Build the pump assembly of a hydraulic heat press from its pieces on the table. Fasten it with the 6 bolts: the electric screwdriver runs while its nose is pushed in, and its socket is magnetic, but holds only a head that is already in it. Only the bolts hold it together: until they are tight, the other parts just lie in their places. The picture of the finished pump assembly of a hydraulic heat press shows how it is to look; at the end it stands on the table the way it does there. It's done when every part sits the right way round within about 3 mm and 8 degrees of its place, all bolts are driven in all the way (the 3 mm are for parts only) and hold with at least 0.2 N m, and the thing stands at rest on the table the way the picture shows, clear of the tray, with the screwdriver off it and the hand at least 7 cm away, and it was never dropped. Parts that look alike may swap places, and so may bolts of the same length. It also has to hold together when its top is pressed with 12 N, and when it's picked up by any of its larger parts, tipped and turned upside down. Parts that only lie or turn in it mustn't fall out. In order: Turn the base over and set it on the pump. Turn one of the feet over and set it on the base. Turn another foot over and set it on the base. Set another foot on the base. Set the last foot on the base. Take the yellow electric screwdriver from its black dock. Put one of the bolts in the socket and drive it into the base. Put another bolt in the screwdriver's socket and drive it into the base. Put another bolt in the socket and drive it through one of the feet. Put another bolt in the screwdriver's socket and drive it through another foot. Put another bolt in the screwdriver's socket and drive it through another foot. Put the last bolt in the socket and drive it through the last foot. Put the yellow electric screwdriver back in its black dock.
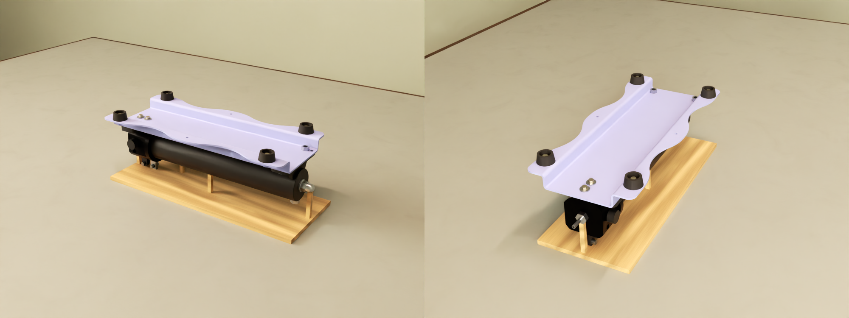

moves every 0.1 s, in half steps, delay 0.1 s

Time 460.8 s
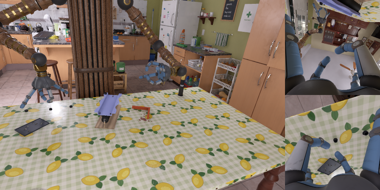C525 R348638511500600500579500439028t500476663i646500658m500524663r354500657e264524552 L513586533408500461519587454028t500524663i644500659m500476663r357500660e541559653

R400516472
R402518472
R411520477
R436528485
R461536492
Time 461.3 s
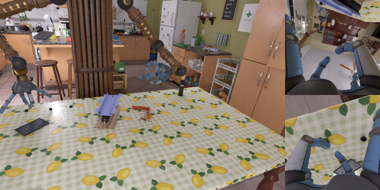C525 R322643504500600500579500439028t500476663i646500658m500524663r354500657e256514559 L513586533408500461520587454028t500524663i644500659m500476663r357500660e541559653

R485532499
R496522503
hold
R501500503
hold
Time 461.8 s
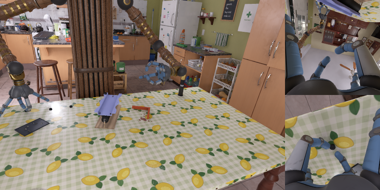C525 R318650503500600500579500439028t500476663i646500658m500524663r354500657e257517559 L513586533408500461520587454028t500524663i644500659m500476663r357500660e541559653

hold
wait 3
R501504503
R498510504
R498514504
R499516502
